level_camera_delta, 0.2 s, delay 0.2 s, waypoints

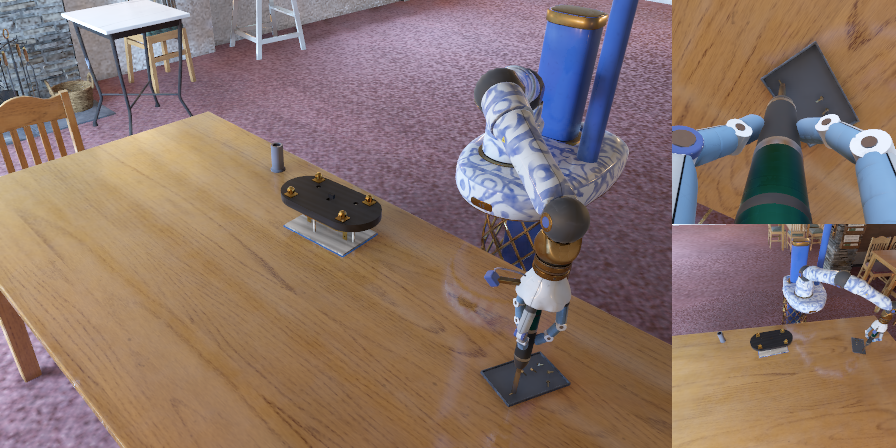R 354 779 834, -5 100 0, 66 3 75, 21, tips 0 -25 146, 16 9 145, -12 6 146. Base. Camera 933, 0 54 84, 100 0 0

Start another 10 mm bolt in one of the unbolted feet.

R499499491500476500485t501532480i468472468m525482480 B500500500
